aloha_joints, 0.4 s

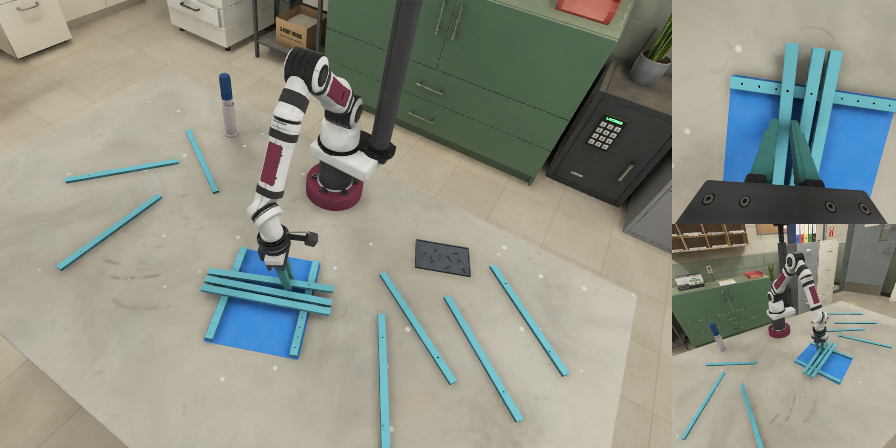R joints -8 41 110 9 40 45, 355 96 29, -9 18 -98, 90 45 0, 17. Camera 809 436 902, -59 -30 -75, -54 84 9
[-0.141, 0.711, 1.925, 0.155, 0.697, 0.780, 0.21]

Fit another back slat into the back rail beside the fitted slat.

[-0.135, 0.712, 1.934, 0.173, 0.691, 0.751, 0.01]
